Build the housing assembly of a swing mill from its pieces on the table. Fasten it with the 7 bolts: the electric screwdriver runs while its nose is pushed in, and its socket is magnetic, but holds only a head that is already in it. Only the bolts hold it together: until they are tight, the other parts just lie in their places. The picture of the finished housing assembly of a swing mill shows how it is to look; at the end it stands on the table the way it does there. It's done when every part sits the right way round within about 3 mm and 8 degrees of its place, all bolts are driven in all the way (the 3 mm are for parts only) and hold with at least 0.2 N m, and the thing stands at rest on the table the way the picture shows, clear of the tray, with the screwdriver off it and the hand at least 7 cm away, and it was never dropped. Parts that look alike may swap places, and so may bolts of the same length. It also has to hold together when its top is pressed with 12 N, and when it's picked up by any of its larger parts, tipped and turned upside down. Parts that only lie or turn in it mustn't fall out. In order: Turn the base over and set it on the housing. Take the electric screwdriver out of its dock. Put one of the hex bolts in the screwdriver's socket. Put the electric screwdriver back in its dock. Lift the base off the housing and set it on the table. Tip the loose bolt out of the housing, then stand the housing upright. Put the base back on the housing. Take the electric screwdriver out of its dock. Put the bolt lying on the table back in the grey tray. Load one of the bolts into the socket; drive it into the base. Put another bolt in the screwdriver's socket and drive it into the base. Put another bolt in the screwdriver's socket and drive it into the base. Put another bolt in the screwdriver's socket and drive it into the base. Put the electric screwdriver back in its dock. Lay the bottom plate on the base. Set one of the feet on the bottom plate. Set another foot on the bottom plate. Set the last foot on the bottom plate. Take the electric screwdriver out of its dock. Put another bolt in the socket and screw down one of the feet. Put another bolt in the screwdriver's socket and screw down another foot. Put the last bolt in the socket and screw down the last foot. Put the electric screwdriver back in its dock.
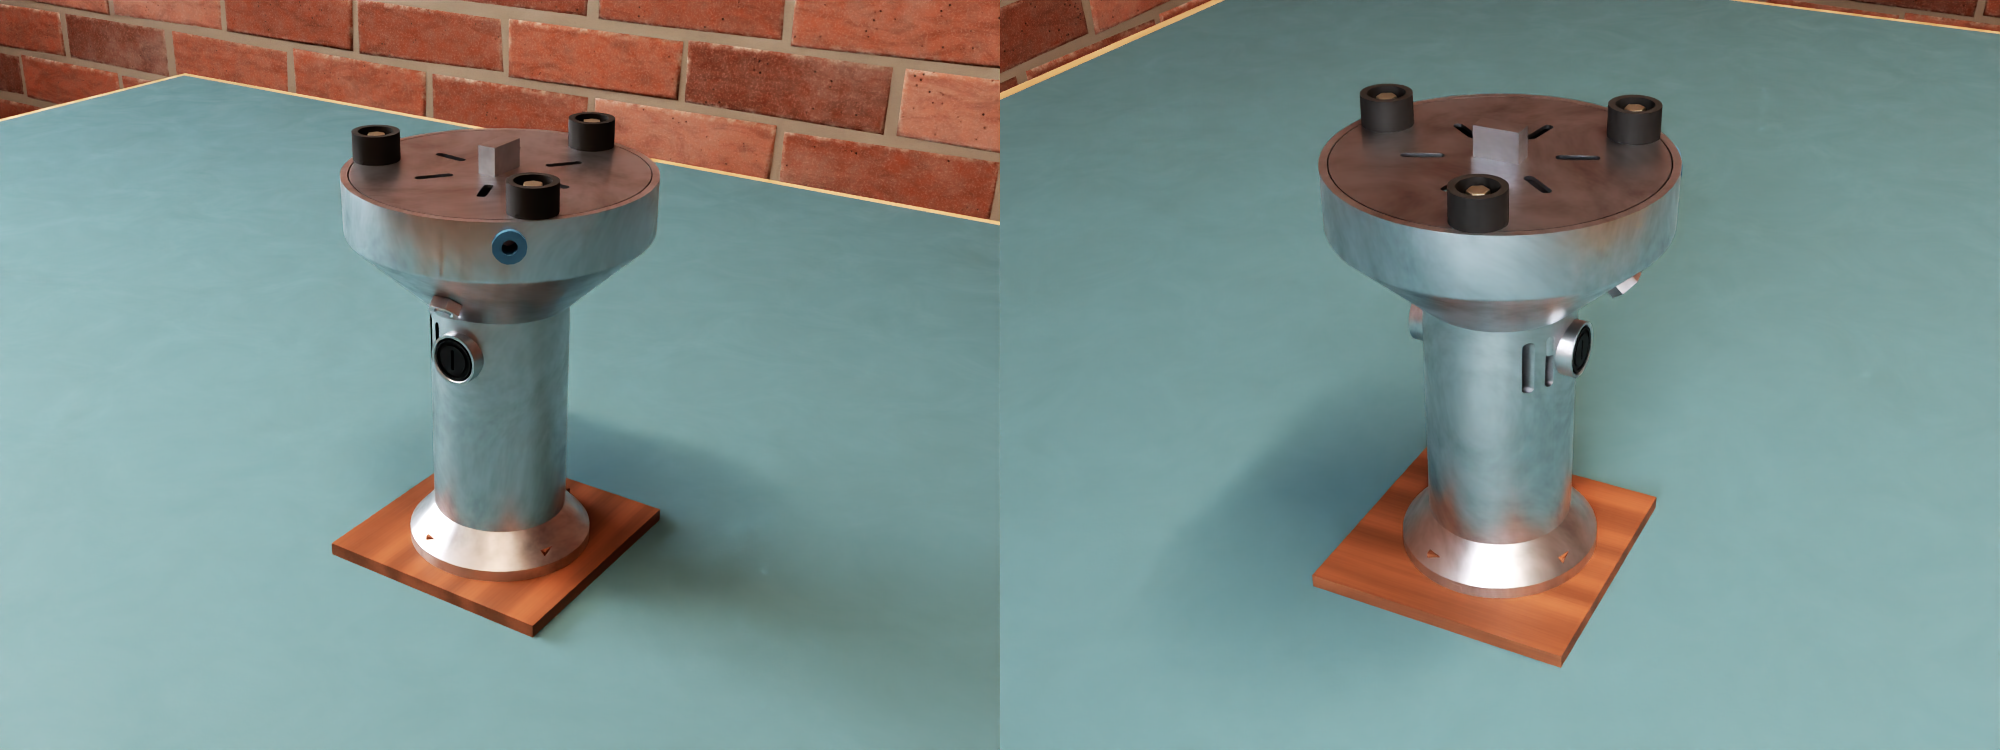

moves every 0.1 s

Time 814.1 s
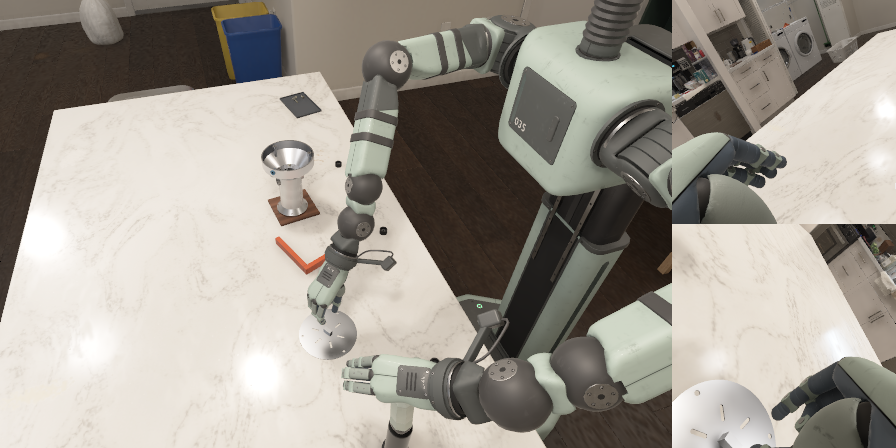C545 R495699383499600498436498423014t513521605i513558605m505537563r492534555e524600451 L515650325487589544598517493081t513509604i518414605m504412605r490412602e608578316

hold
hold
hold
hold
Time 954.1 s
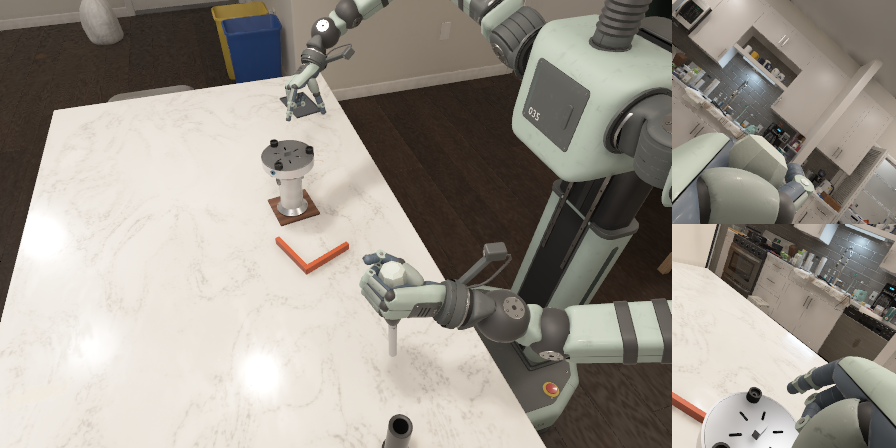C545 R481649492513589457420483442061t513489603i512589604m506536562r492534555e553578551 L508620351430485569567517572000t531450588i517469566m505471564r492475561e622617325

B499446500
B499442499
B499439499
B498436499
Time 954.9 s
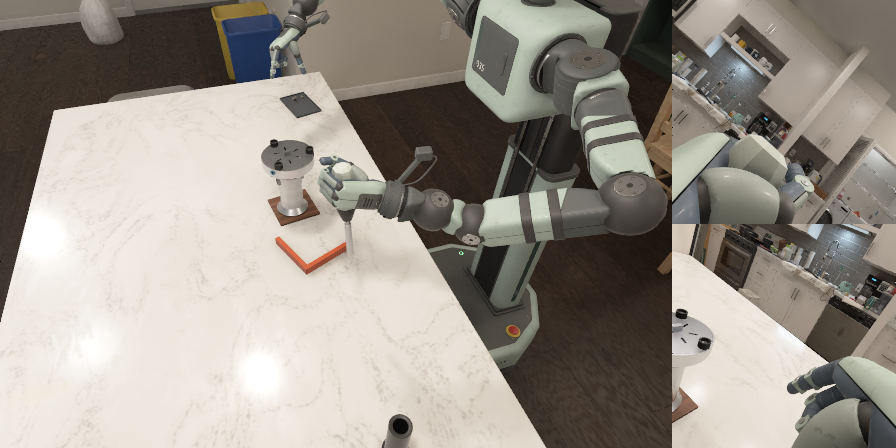C545 R466649544513589457420483442061t513489603i512589604m506536562r492534555e538578604 L493620404430485570568517572000t531450588i517469566m505471564r492475561e606617378

Li500495476 B499435499
Lt497489493i500495477 B499436499
Li499495476 B499439500
Li499495477 B499441500
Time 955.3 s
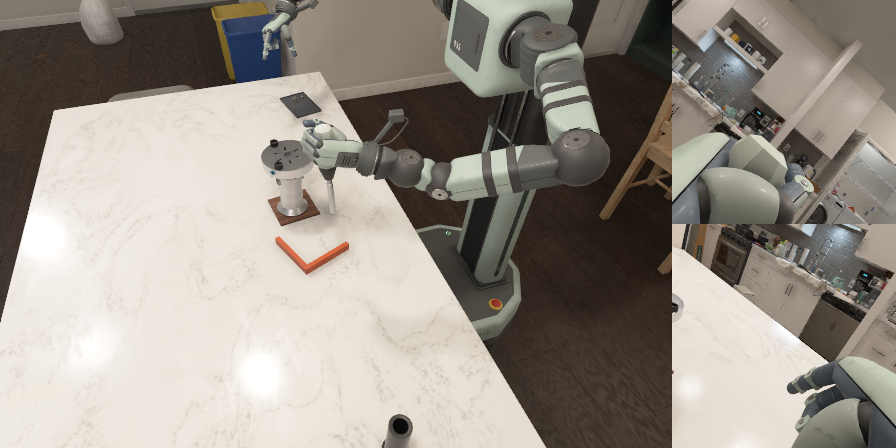C545 R458650573513589456420483442061t513489603i512589604m506536562r492534555e531578632 L485620432430485570568517572000t531450588i517469566m505471564r493475561e598617406

Lt498489494i499495476m499491477 B499445499
Li499495477 B499451499
Li499495476 B499455500
B499460500
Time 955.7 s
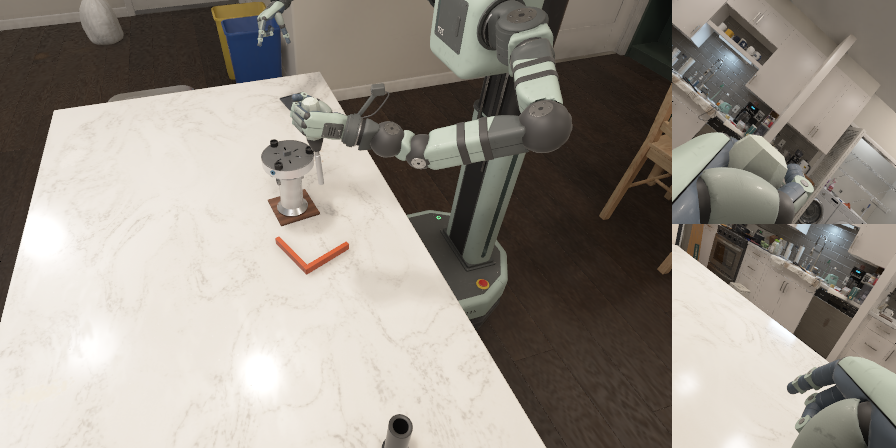C545 R451650598513589456420483442061t513489603i512589604m506536562r492534555e525578654 L478620457430485570568517572000t530450588i517469566m504471564r493475561e592617428

B499466500
Li500495477m500491477 B500472499
Li500495476 B500479499
Li500495477 B500486500
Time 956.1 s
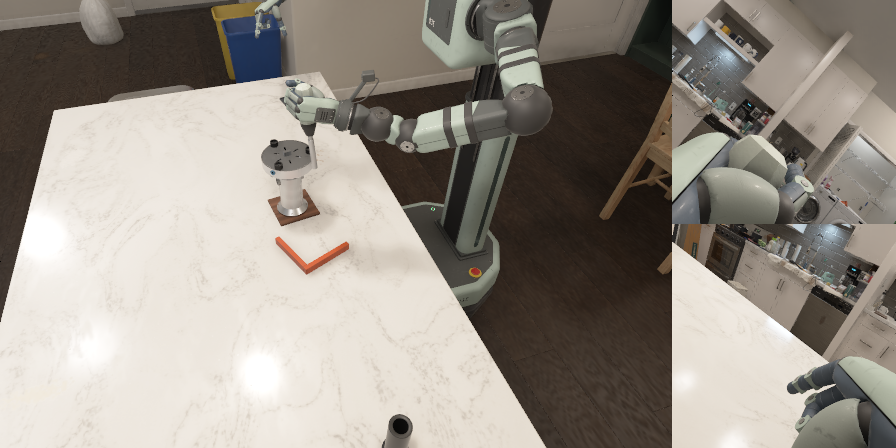C545 R448650611512589456420483443061t513489603i512589604m506536562r492534555e521578666 L474620470430485570568517571000t530450588i517469566m504471564r493475561e588617440

Li499495476 B499493500
Li499495477m501491477
Li499495476
hold
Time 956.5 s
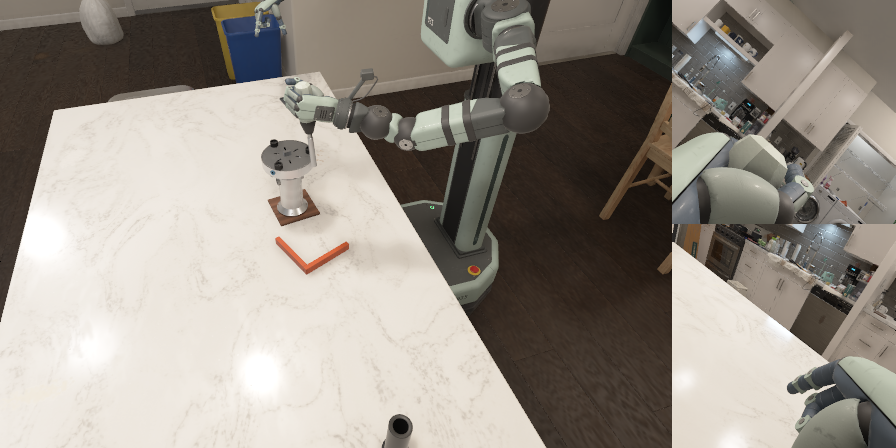C545 R448649612512589457420483442061t513489603i512589604m506536562r492534555e521578668 L474620471430485570568517571000t530450588i517469566m505471564r493475561e588617442

Lr499491477
hold
hold
Li500495477
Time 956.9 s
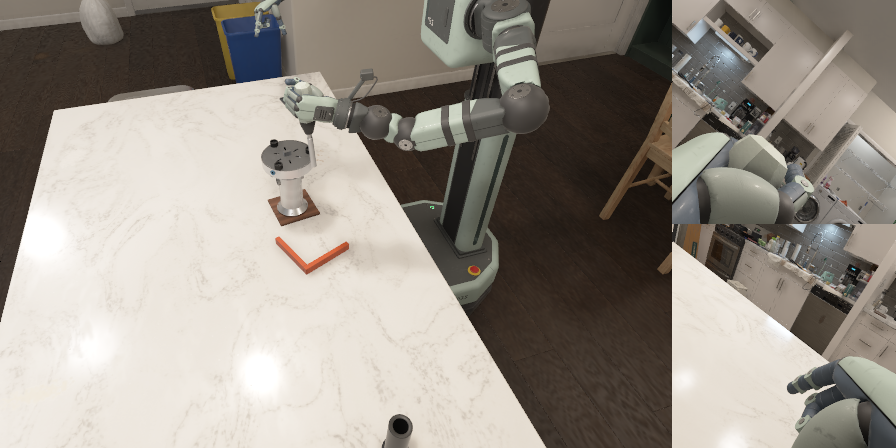C545 R448650612512589456420483443061t513489603i512589604m506536562r492534555e521578668 L474620471430485570568517571000t530450588i517469566m505471564r492475560e588617442

Li500495476
Li500495477
Li499495476
Li499495477
Li499495476m500491476
Li499495477
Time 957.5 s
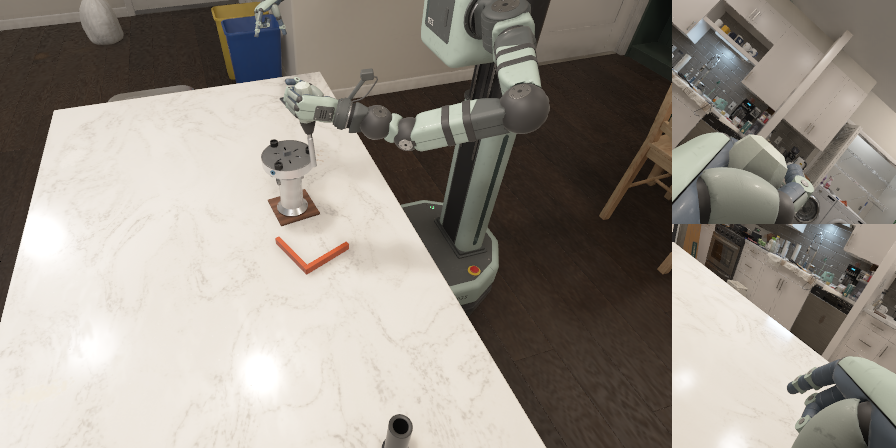C545 R448649612512589457420483442061t513489603i512589604m506536562r492534555e521578668 L474620471430485570568517571000t530450588i517469566m505472564r492475560e588617442

Li499495476
Lr500491477
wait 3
Li500495477
Lt499489493i500495476
Li500495477
Li499495476
Li499495477
Rt500506502i500494502 L501498501i499495476
R502502501501504499500t500509501i500490499 L500497506503499498500i499495477
R504506502501509498500t500512496i500488494 L498496512506499497500i499495476
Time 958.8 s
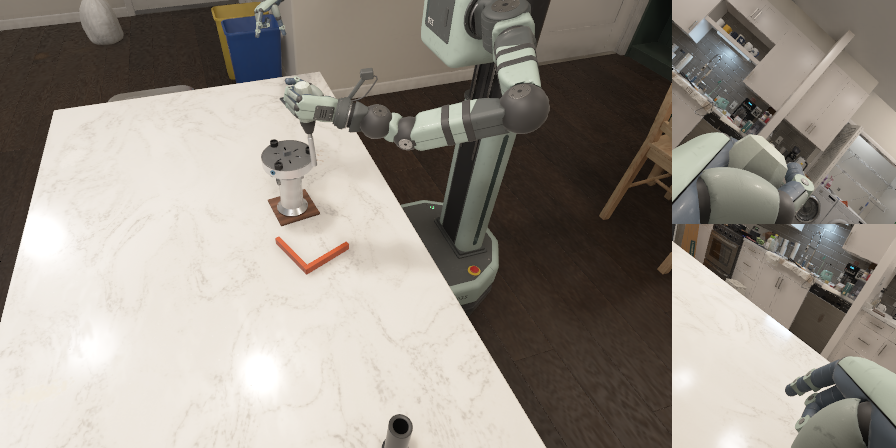C545 R448650612512589457419483443057t513491604i512586605m506536562r492534555e521578668 L474620471430485570568516572000t531450588i517469566m505472564r493475560e588617442

R506510502502515497500t500512490i500489489 L495494518510498495500i499495477
R507513502503521496500t500510487i500491488 L493493523514497493500i500495476m499491477
R508516502504525495500t501509489i501491492 L491496528517496491500i500495477
R509519504504527494500t500509494i501490496 L489502532519496490500t498489494i500495476
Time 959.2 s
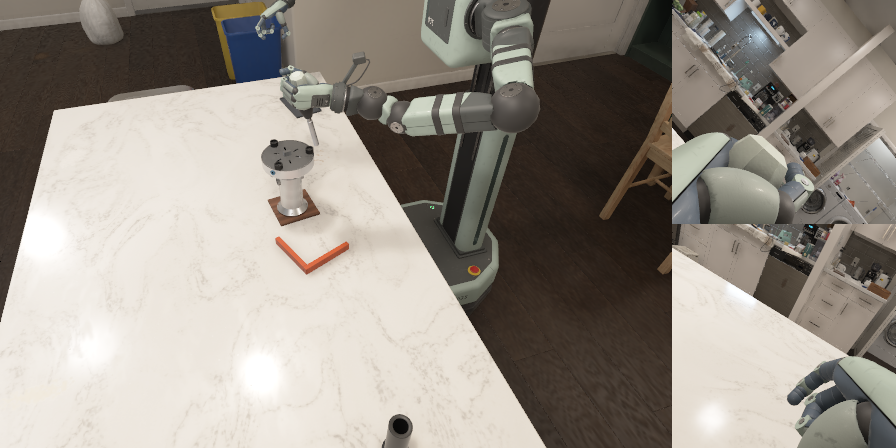C545 R449655613506590458407490466034t513507595i512570594m506536562r492534555e524576669 L471618480426478564566497575000t531450588i517469566m504472564r493475560e583617443

R509519504504528494500t501510497i501490499 L489507534521496490500i499495477m500491477
R508518504505528494500t501510499i501490500 L489512534521496489500i499495476
R508519503505528494500t501511500i501489500 L489516534521496489500i499494477e469513513
R509521503504528494500t501508500i501495500 L490518534521495489500i500495476r499491477
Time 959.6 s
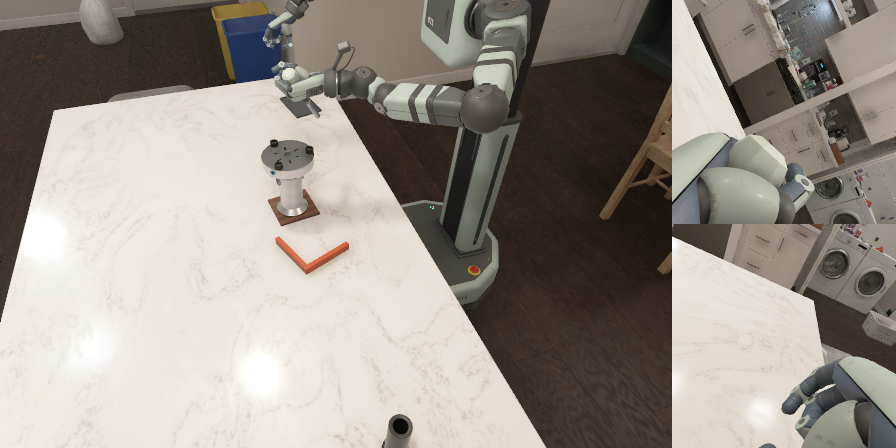C545 R452664615498593463400501508017t514518590i514558592m506536562r492534555e520572663 L465622494419471551558463572000t531450588i516469566m504472563r493475560e570621447

R510520503504528494500i501495500 L490521533521495489500i500495477
R509518503505528494500t500504500 L490521532520496490500t497489493i500495476
R509518502505528494500t499496499i500497499 L491525532519496490500i500495477
R508517502504528494500t500503497i501491496m500500499r500500498 L492527531519496491500i500495476m501491477e478523524
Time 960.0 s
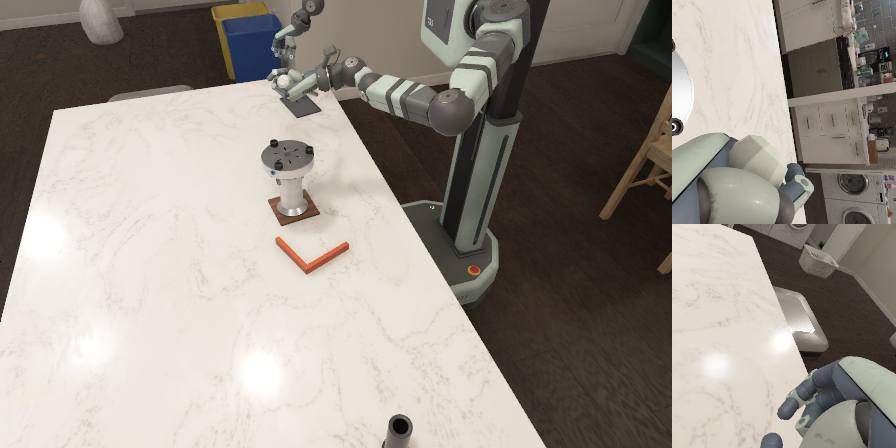C545 R456674617492596474416508553007t514525591i515552592m506536562r492534555e509570645 L458634510411471534544431557000t531449588i517469566m504472563r492475560e557627455

R508517502504529494500t502511494i503485492m500500497 L493530530518497491500i500494477
R508519502504529494500t503518492i504483489r500500497 L492532529518497491500i500495476
R508519502504529494500i502490494m500500497 L491532528517496491500i500494477
R508519502504529494500t499497503i498510506m500500502r500500502 L492533528516497491500i500495476
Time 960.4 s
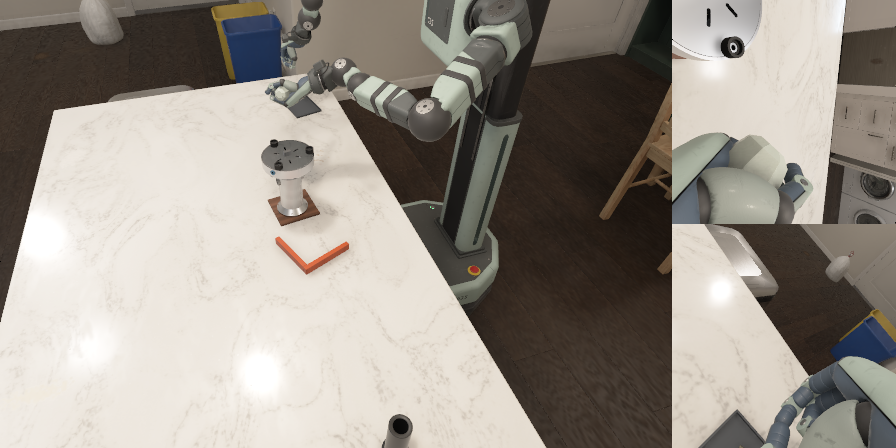C545 R459683618492598483447510584000t516532586i517541587m506536559r492534553e500575627 L454648522406475521532413537000t530449587i517469566m505472563r492476560e549638467

R508519501504528494500t499496503i498510505 L492533527516497492500i500494477
R508518501505528494500t499495503m499500504 L492533525515497493500i500495476
R508518502505528494500 L493535524515497493500i500494477r500490477
R507519502504528494500t500498501 L494535521514498492500i500495476
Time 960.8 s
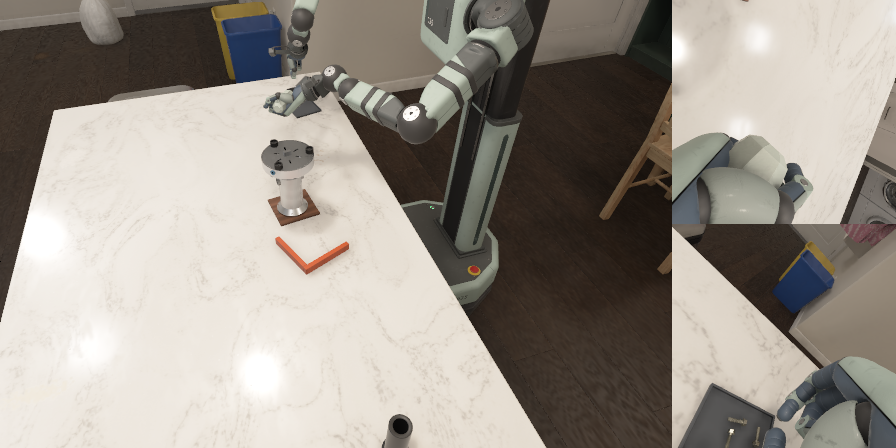C545 R462691619496600493489506599003t515528590i515551592m505536562r492534555e495587616 L449664533402481511521404516000t530449587i517469566m505472563r492476560e546648479

R507519502504527494500t500499501 L495534519512498493500i500494477
R507518501504527494500 L496533518511498494500i500495476
R507516502504524495500 L497527515509498495500i500494477
R506516503503521496500 L498522512508499496500i500495476e502512520
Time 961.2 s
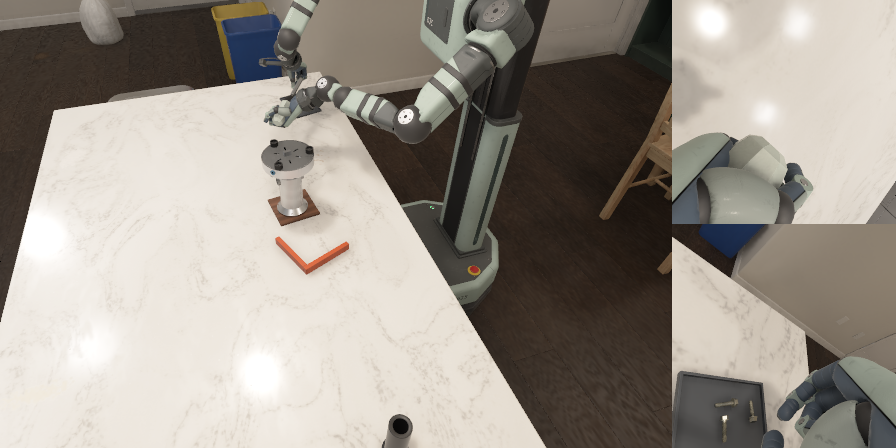C545 R465700620504600500530499595004t515527591i515551592m505536563r492534555e493601608 L446679540401488505512401500000t530449587i517469566m505473563r493476560e546655489

R505519502502513497500 L498518510507499497500i500494477
R504522501501505499500 L499515508506499497500i500495476
R502520500 L500511506504499497500i500494477
R502514500500500500500 L501508504503500498500i500495476
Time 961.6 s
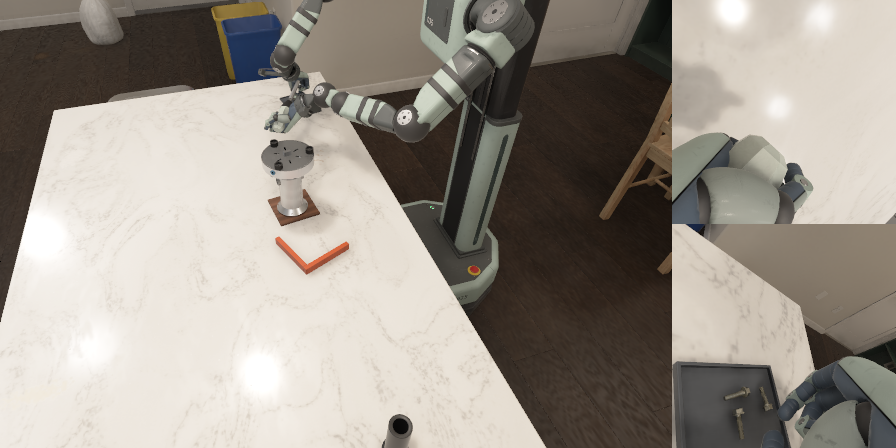C545 R466708621507600501542496591004t515527591i515551592m505536563r492534555e493613605 L445686544400491503509401492000t530449587i517469566m505473563r493476560e547658495

R502507500500500500500 L501503503i500494477
L501500500501500499500i500495476
L501498499501500499500i500494477
Li500495476
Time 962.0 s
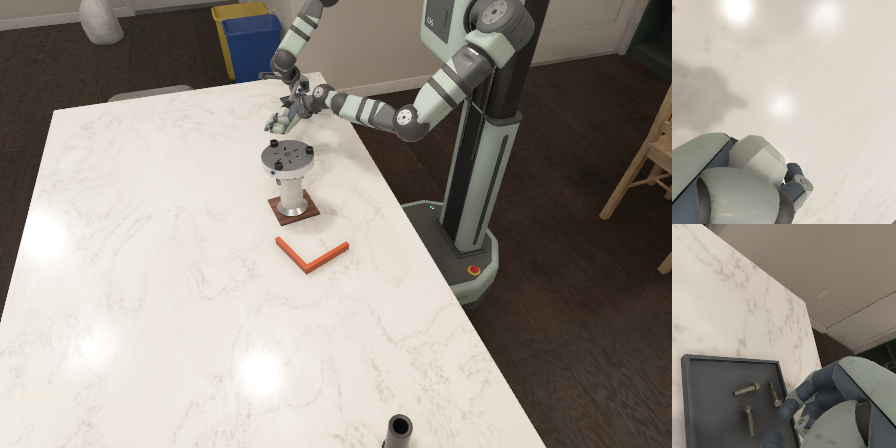C545 R466711621507600501542496591004t515527591i515551592m505536563r492534555e494615604 L445688545400492502508401490000t530449587i517469566m505473563r493476560e547658496

Li500494477
Li500495476
Li500494477
Li500495476
Lt498490494i500494477
Li500495476
Li500494477
Li500495476
Li500494477r499490477
Li500495476
Li500494477
Li500495476
Li500494477
R501500500500503500500 Li500495476
R499503501500509500500 Li500494477
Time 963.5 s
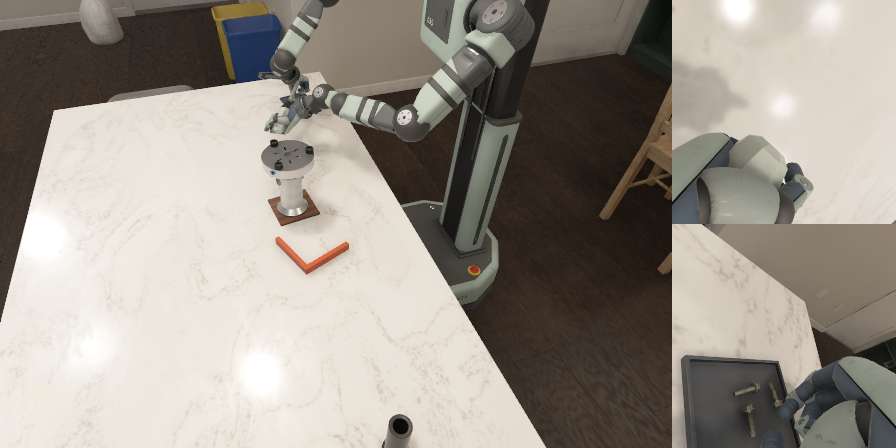C545 R466711621507600501543496590004t515527591i515551592m505536563r492534555e494616604 L445688545400492502508401490000t531449587i517469566m505473563r493476560e547658496

R497506502500512500500 Li500495476
R497506502500511501500 Li500494477
R498506501500507501500 Li500495476
R500506501500503500500 Li500494477
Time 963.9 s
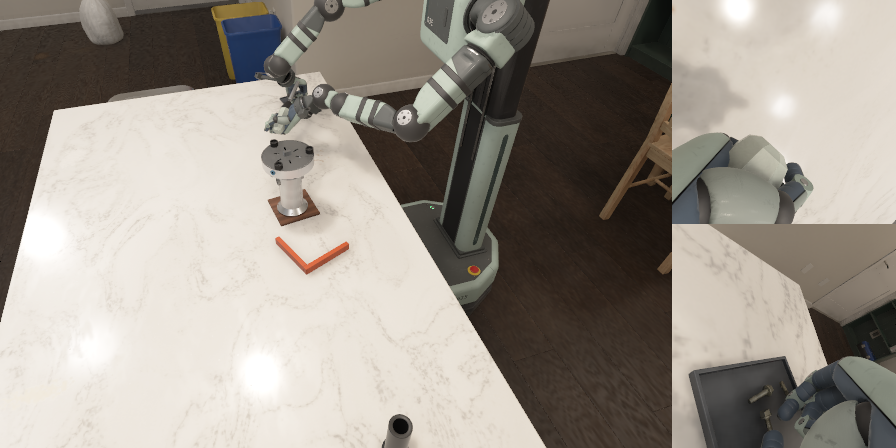C545 R464714621506600500556497583004t515527591i515551592m505536563r492534555e496625601 L445688544400492502508401490000t531449587i517469566m505473563r493476560e547658496

R502504500 Li500495476
Li500494477
Li500495476m500490477
Li500494477
Li500494476
Li500494477
Li500494476
Li500494477
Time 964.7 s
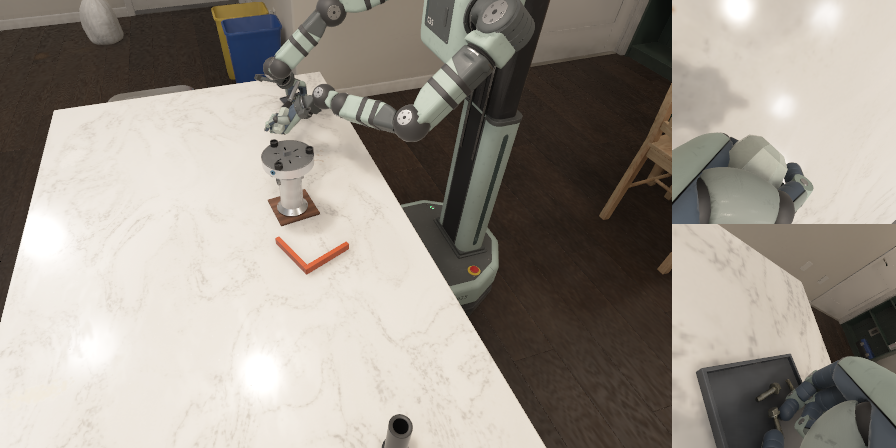C545 R464716621507600500557496582004t514528590i515551591m505536563r492534555e497628600 L445688544400492502508401490000t531449587i517469566m504473563r493476560e547658496

R502500500 Li500494476
Li500494477
R503500500 Li500494476
Lt499490494i500494477
Rt500502501i500498501 Li500494476
Rt500502500i500498500m500500499 Li500494477r500490477
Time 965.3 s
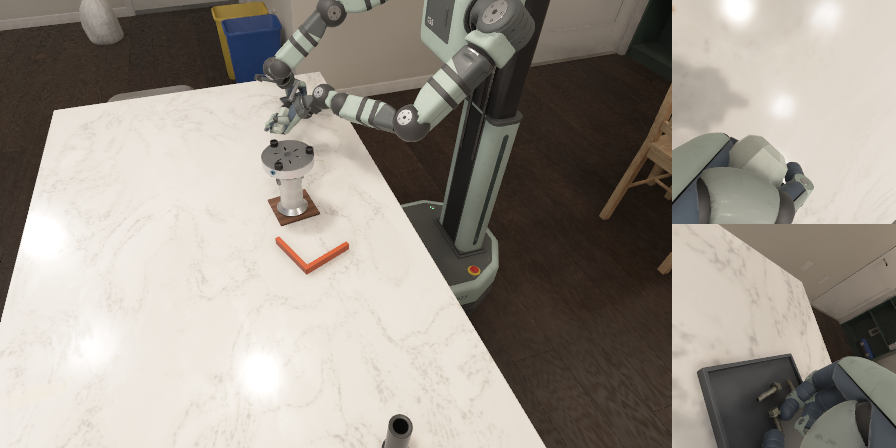C545 R463716621506600500557496582003t514528590i515551591m505536563r492534555e497628600 L445688544400492502508401490000t531449587i517469566m504473563r493476560e547658496

Rt501504498i501496498m500500498r500500498 Li500494476
Rt501506497i501494497m500500497 Li500494477
Rr500500497 Li500494476
Rt500504499m500500497 Li500494477
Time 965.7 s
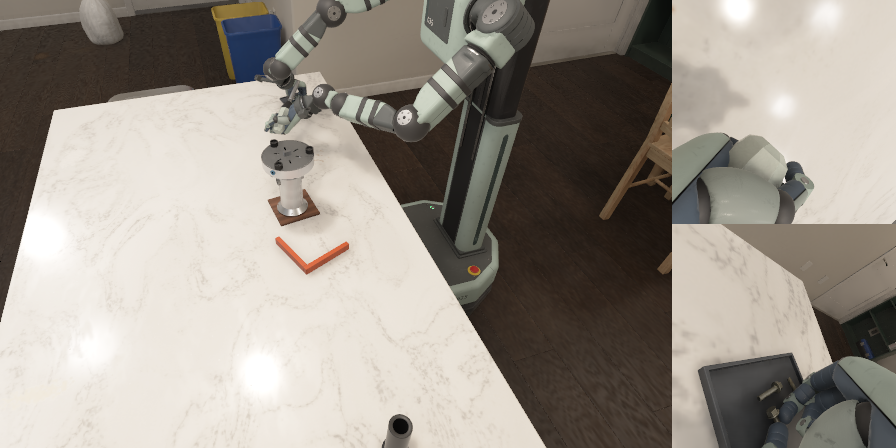C545 R464716621507600500557496582000t515533588i516546589m505536560r492534553e497628600 L445688545400492502508401490000t532449587i517469566m504473563r493476560e547658496

Rt500503499r500500498 Li500494476
Ri500497499m500500497r500500498 Li500494477
R502500500t500503499r500500498 Li500494476
Rm500500497r500500498 Lt497490495i500494477
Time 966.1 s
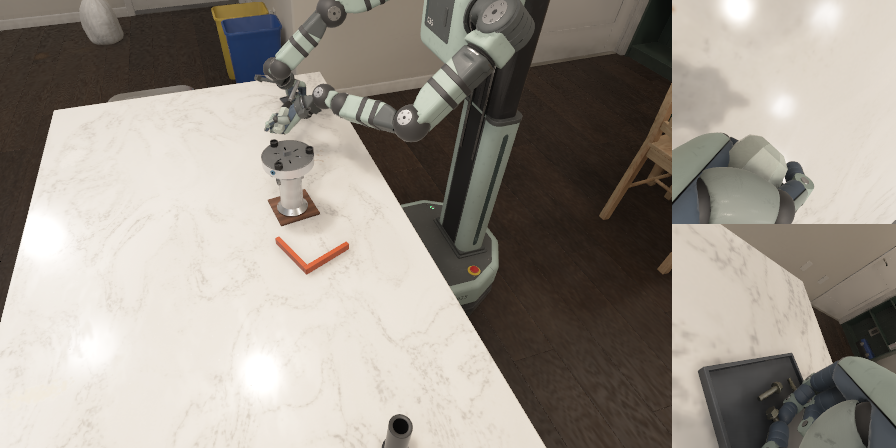C545 R464716621507600500557496582000t515534588i516546589m505536557r492534551e497628600 L445688545400492502508401490000t532449587i517469566m504473563r493476560e547658496

R503500500t501504499r500500498 Li500494476
Ri501496499m501500498r500500498 Li500494477
Rm500501498r500501498 Lt497489494i500494476
Rt500503499 Li500494477
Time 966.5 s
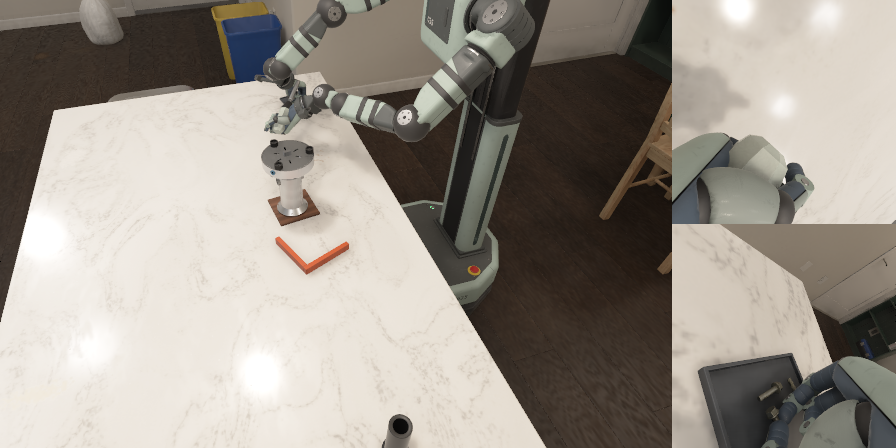C545 R464716621507600500557496582000t515534589i516546590m505536554r492534548e497628599 L445688544400492502508401490000t531450588i517469566m504473563r493476560e547658496

Rt500504499 Li500494476
Rm500501499r499501499 Li500494477r499490477
Li500494476
Li500494477
Li500494476m501490477
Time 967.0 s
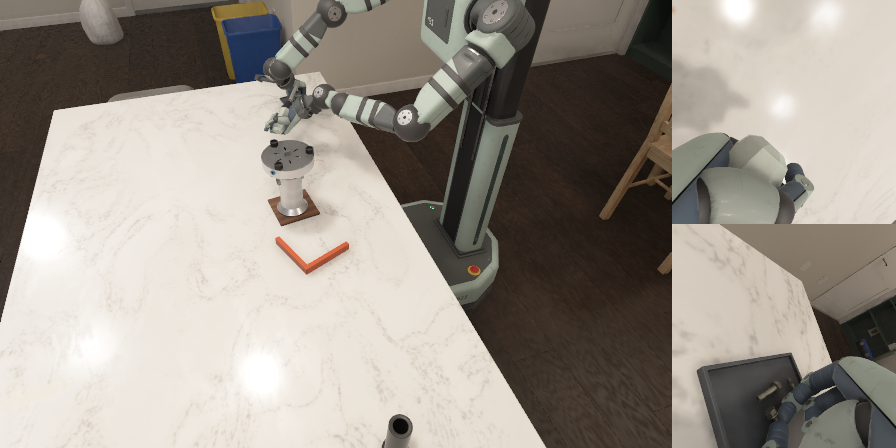C545 R464716621507600500557496582000t515534589i516546590m505538553r491536547e497628599 L445688544400492502508401490000t531450588i517469566m504473563r493476560e547658496

Re498494499 Li500494477
R502500501t501505498i501494498 Li500494476
R502497501t501509495i501491495 Li500494477
R502494500 Li500494476
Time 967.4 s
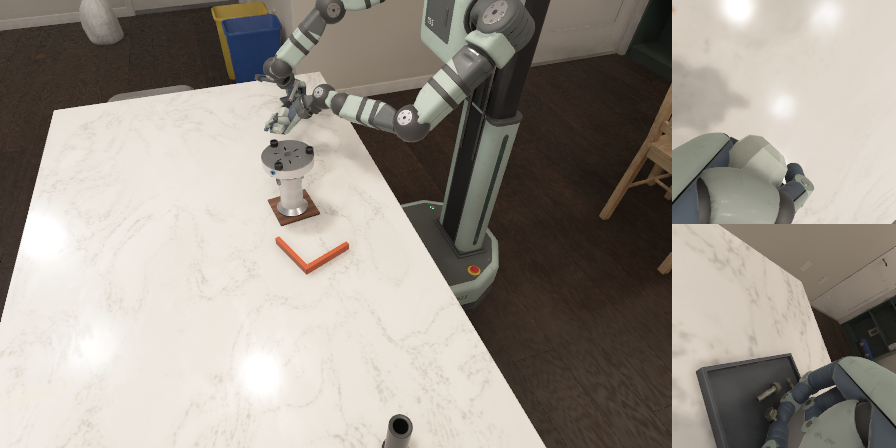C545 R464716621507600500557496582000t515535589i517545591m505538553r491536547e496625600 L445688544400492502508401490000t531450588i517469566m505473563r493476560e547659496

R502492500t502510495i501490494 Li500494477
R503491500t502507497i499493496 Li500494476
R503493500t502503499i499496498m500499501r500500501 L502498500i500494477
Rt502502499i500498499m500499503r500499502 Li500494476
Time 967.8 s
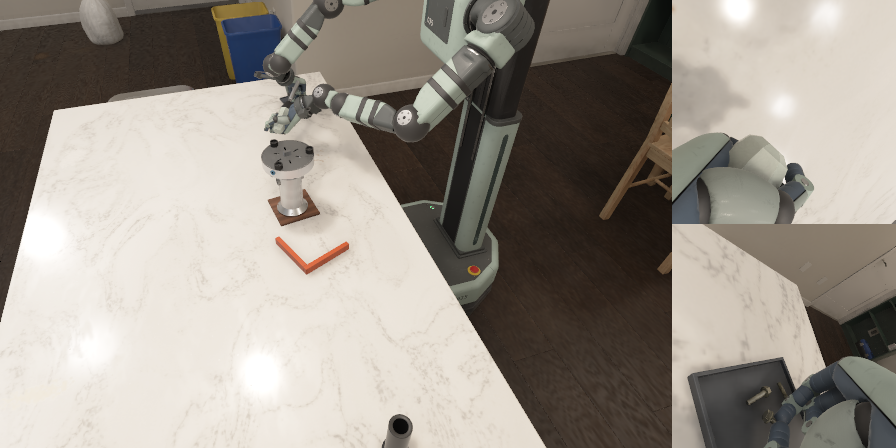C545 R464713621507600500557496582000t514535589i516545591m505538553r491536547e495622601 L445688545400492502508401490000t531450588i517469566m505473563r493476560e547659496

Rt502503499i501497498m500499504r501499503 Li500494477
Rt501504498i500496498 Li500494476
Rt501505498i501495497 Li500494477
Rt501506497i501494497 Li500494476
